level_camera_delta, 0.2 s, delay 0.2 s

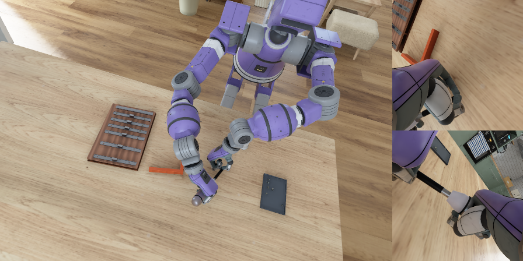R 133 871 325, -12 94 -32, 87 -6 -49, 0, tips 36 64 102, 20 37 69, 6 36 69, -9 32 63. L 216 875 447, 30 85 -43, 83 -46 -32, 0, tips 19 -40 106, 19 -51 108, 6 -45 62, -10 -43 55. Base. Camera 902, 11 81 58, 99 -13 0

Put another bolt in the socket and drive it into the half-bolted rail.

R500499501500500500500t499502499i501509487m499507490r499510492 L504505508504503506500t500496498i501504498r500501500
